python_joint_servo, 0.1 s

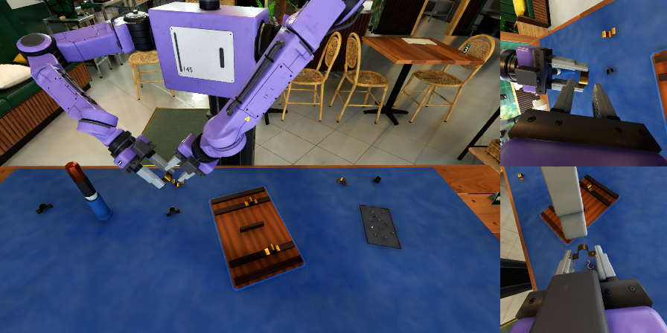R joints 84 48 77 112 -61 -42 -31, 440 -12 166, 0 71 -71, 100 0 0, 41. L joints 132 24 25 115 34 -28 -17, 439 34 202, 0 -71 -71, 0 71 -71, 36. Torso joints 781. Base. Camera 825 336 634, -72 -18 -68, -26 96 2
right.servo_j([1.463, 0.835, 1.335, 1.955, -1.062, -0.733, -0.532])
right.gripper.move(0.041)
left.servo_j([2.301, 0.420, 0.443, 2.015, 0.595, -0.483, -0.304])
left.gripper.move(0.036)
torso.move(0.781)
base.move(0.000, 0.000, 0.000)

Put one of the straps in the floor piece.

right.servo_j([1.467, 0.833, 1.332, 1.956, -1.070, -0.731, -0.525])
right.gripper.move(0.031)
left.servo_j([2.301, 0.421, 0.443, 2.017, 0.594, -0.482, -0.305])
